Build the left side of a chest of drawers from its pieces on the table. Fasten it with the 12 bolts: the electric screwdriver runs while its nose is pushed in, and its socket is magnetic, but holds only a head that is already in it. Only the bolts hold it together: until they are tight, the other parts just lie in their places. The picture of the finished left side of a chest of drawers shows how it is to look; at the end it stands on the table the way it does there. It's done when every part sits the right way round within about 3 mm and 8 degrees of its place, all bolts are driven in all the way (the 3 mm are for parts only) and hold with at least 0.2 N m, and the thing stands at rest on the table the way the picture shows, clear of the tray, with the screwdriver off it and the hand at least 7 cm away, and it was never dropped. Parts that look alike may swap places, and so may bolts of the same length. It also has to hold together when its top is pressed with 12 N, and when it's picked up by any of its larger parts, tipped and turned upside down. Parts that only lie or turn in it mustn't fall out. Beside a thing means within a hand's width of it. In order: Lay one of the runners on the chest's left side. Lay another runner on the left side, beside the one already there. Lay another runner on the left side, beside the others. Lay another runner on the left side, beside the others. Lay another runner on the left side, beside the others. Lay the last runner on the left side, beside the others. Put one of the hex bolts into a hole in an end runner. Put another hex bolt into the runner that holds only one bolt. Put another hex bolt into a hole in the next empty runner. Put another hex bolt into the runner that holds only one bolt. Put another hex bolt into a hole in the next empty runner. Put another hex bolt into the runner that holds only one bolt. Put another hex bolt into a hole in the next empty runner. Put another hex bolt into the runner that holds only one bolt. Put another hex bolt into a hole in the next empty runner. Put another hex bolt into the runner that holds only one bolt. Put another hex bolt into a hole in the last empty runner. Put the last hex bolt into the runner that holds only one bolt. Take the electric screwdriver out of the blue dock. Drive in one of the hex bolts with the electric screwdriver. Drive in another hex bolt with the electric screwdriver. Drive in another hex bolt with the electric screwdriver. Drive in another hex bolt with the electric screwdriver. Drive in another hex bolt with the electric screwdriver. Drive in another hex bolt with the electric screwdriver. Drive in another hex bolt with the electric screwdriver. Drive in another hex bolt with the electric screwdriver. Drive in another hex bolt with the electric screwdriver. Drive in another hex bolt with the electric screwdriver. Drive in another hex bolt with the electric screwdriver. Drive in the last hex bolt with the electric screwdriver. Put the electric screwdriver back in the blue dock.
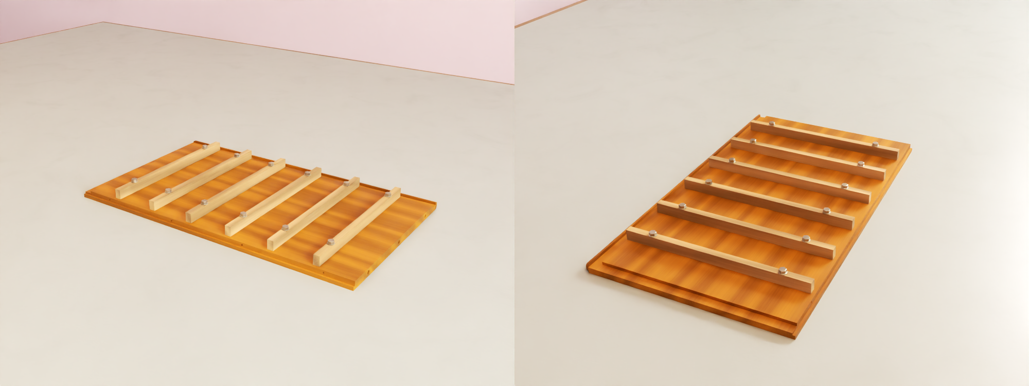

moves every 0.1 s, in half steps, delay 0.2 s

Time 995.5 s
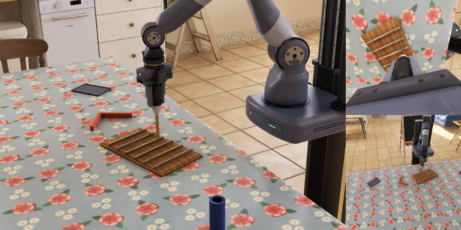C523 R479655639500600501580500560036e541540647

R502524501
R502526501
hold
hold
R500528500
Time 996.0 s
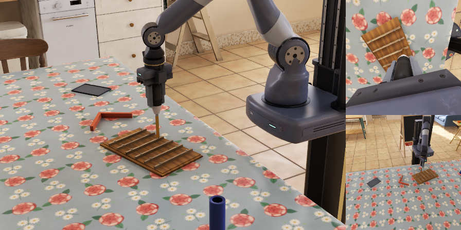C523 R479655639499600501580500560036e541540647

hold
hold
hold
hold
hold
